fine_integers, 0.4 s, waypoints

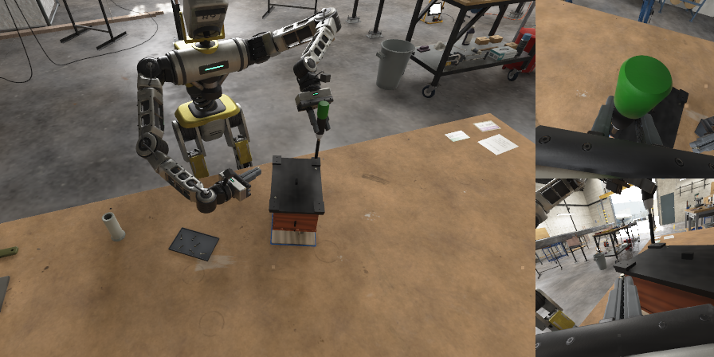R 517 -30 195, -25 97 -6, 97 26 0, 2. L 565 187 334, 78 -13 -62, -17 -99 0, 29. Base. Camera 1238 -380 960, -62 34 -71, 48 88 0
51727,-2989,19493,-10563,-13644,-9903,184,56455,18686,33387,27491,-2397,13393,2903,0,0,0

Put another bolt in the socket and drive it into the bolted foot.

51574,-2988,19638,-10552,-13652,-9914,328,55830,13337,37387,27464,-2280,13409,16,-4,1,-2
